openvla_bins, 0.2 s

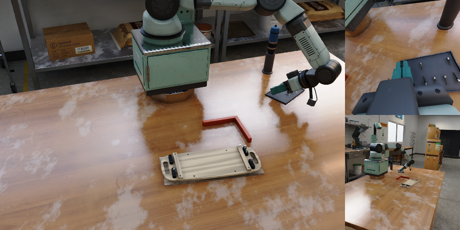R 408 -98 1397, -61 23 76, 69 -31 65, 6. Camera 1541, 0 -81 -59

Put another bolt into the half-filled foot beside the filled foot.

117 123 114 122 129 119 10
